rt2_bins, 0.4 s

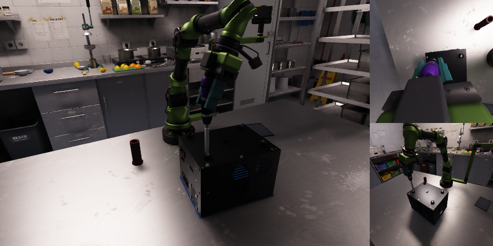R 453 -108 348, 0 -39 -92, -100 5 -2, 34. Camera 886 -369 524, -83 38 -42, 43 90 -3

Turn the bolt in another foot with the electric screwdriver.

0 122 131 136 129 129 132 255
